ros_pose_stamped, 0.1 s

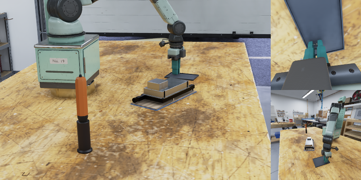R 431 328 19, 0 0 -100, -34 -94 0, 11. Camera 637 -1728 570, -19 94 -30, 98 19 -2
pose: {position: {x: 0.4308, y: 0.3284, z: 0.0192}, orientation: {x: -0.985, y: 0.174, z: 0.000, w: 0.000}}
gripper: {position: 0.0108}

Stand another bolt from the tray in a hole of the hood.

pose: {position: {x: 0.4308, y: 0.3284, z: 0.0161}, orientation: {x: -0.985, y: 0.174, z: 0.000, w: 0.000}}
gripper: {position: 0.0084}
